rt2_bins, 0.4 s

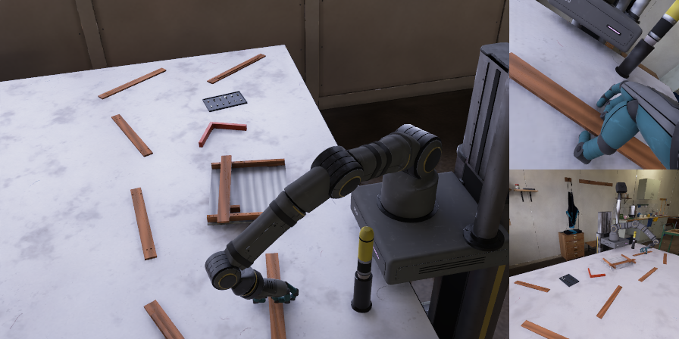R 430 144 762, -4 -26 -97, -99 14 0, 30, tips 13 11 91, 13 69 91, 5 37 62. Base. Camera 563 1019 1802, -10 -80 -59, -98 17 -6

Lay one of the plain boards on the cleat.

0 128 128 128 128 128 128 161 126 128 127 128 128 128 128 128 128 128 128 128
